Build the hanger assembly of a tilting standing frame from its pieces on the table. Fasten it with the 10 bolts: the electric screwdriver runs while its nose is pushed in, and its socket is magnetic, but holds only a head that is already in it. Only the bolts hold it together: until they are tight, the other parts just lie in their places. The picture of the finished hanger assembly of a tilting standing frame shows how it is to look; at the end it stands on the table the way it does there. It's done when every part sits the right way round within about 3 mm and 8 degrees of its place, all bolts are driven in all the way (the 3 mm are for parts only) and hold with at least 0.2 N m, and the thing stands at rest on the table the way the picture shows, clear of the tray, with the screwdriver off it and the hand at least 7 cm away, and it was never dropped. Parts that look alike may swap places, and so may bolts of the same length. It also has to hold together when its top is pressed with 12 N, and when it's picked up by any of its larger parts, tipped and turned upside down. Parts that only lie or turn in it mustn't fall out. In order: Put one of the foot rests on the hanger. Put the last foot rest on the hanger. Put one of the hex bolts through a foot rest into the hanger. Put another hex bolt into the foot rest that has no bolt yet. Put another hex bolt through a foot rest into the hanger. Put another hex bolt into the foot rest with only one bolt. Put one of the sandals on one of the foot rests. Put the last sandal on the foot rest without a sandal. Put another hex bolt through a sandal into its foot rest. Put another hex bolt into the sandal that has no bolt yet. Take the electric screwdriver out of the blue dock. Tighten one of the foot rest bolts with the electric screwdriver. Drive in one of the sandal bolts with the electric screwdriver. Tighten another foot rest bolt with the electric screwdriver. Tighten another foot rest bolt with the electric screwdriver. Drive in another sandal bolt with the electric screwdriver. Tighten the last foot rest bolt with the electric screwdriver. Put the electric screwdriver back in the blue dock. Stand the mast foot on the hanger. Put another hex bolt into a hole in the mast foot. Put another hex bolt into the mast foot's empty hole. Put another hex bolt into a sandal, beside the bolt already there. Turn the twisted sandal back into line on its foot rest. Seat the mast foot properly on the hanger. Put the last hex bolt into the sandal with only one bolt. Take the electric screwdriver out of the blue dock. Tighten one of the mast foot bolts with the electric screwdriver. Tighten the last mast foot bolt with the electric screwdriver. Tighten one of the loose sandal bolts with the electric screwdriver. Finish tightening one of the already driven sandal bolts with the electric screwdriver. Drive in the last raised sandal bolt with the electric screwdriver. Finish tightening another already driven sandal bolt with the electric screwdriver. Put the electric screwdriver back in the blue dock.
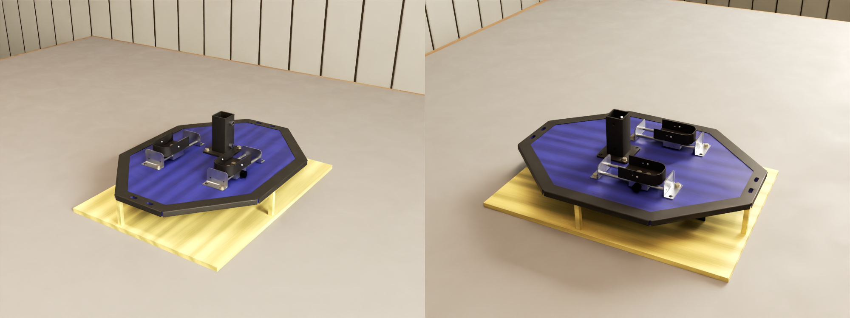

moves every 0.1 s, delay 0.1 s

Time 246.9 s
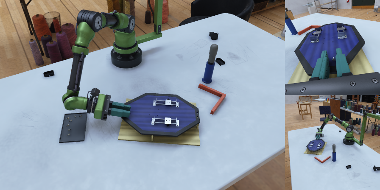C543 R483677416597523497497500400020e447605464

hold
R500500500500500500500
hold
hold
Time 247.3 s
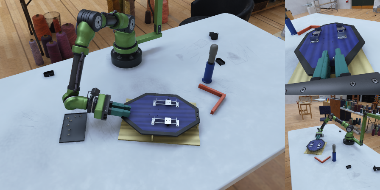C543 R483677416597523496496500400009e447605464

hold
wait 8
R500499500
R499491500
R499481500
